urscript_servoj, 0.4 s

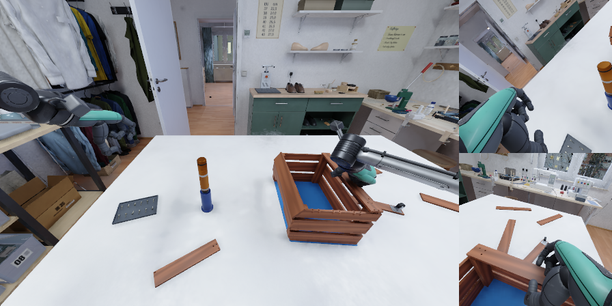R joints 90 64 -85 104 40 -98 140, 576 -402 918, 44 -6 -90, -7 -100 3, 16, tips 17 25 106, 18 68 108, 6 45 63, -10 43 56, -22 42 51. L joints 67 71 -34 110 74 -72 17, 555 305 1054, 16 -4 -99, -95 26 -17, 24, tips 16 -20 107, 16 -74 108, 6 -44 74, -10 -40 66, -22 -39 59. Torso joints 207. Base. Head 0 23. Camera 169 0 1276, 84 0 -54, 0 -100 0
servoj([1.5761, 1.1142, -1.4837, 1.8067, 0.7000, -1.7137, 2.4374]) # right
rq_move(213) # right
set_thumb([0.017, 0.025, 0.106]) # right
set_index([0.018, 0.068, 0.108]) # right
set_middle([0.006, 0.045, 0.063]) # right
set_ring([-0.010, 0.043, 0.056]) # right
set_little([-0.022, 0.042, 0.051]) # right
servoj([1.1661, 1.2359, -0.5902, 1.9134, 1.2971, -1.2547, 0.2966]) # left
rq_move(191) # left
set_thumb([0.016, -0.020, 0.107]) # left
set_index([0.016, -0.074, 0.108]) # left
set_middle([0.006, -0.044, 0.074]) # left
set_ring([-0.010, -0.040, 0.066]) # left
set_little([-0.022, -0.039, 0.059]) # left
set_torso([0.207])
set_base([0.000, 0.000, 0.0000])
set_head([-0.0001, 0.4000])

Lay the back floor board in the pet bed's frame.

servoj([1.5737, 1.1200, -1.4831, 1.8135, 0.6997, -1.7137, 2.4392]) # right
rq_move(252) # right
set_thumb([0.017, 0.029, 0.104]) # right
set_index([0.018, 0.062, 0.106]) # right
set_ring([-0.010, 0.042, 0.056]) # right
set_little([-0.021, 0.041, 0.051]) # right
set_ring([-0.010, -0.040, 0.065]) # left
set_little([-0.021, -0.039, 0.059]) # left
